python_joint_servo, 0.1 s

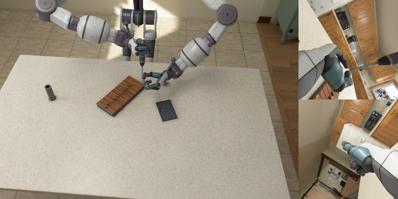R joints 86 34 -111 118 -54 -52 -147, 583 164 413, 11 98 14, 99 -13 11, 0, tips 86 116 98, 31 47 84, 7 44 74. L joints 69 51 -113 98 -97 -50 -100, 606 89 183, 14 -97 18, -99 -13 7, 1, tips 24 -42 133, 27 -74 136, 9 -55 92. Torso joints 559. Base. Camera 1721 210 1376, -63 -4 -77, -8 100 1
right.servo_j([1.502, 0.590, -1.933, 2.061, -0.943, -0.908, -2.566])
right.gripper.move(0.000)
right.move_thumb(0.086, 0.116, 0.098)
right.move_index(0.031, 0.047, 0.084)
right.move_middle(0.007, 0.044, 0.074)
left.servo_j([1.201, 0.884, -1.980, 1.707, -1.701, -0.869, -1.738])
left.gripper.move(0.001)
left.move_thumb(0.024, -0.042, 0.133)
left.move_index(0.027, -0.074, 0.136)
left.move_middle(0.009, -0.055, 0.092)
torso.move(0.559)
base.move(0.000, 0.000, 0.000)

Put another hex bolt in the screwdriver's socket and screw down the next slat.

right.servo_j([1.514, 0.616, -1.933, 2.077, -0.940, -0.893, -2.565])
right.move_thumb(0.083, 0.118, 0.098)
right.move_index(0.032, 0.049, 0.080)
right.move_middle(0.007, 0.047, 0.071)
left.servo_j([1.200, 0.884, -1.980, 1.707, -1.700, -0.869, -1.740])
left.move_index(0.027, -0.073, 0.136)
left.move_middle(0.008, -0.055, 0.093)
